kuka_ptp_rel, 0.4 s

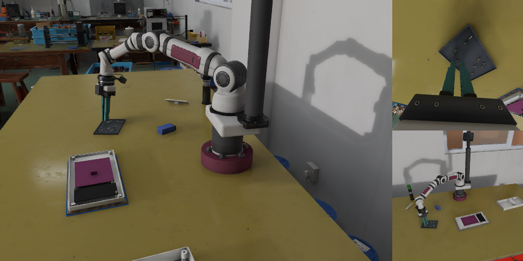R joints 49 70 44 -11 76 -106, 396 -405 795, 14 8 -99, -52 86 0, 10. Camera 314 918 1303, -20 -89 -41, -97 22 0

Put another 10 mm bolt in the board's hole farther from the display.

PTP_REL {A1 -0.01, A2 0.68, A3 -0.14, A4 0.33, A5 -0.94, A6 1.73}
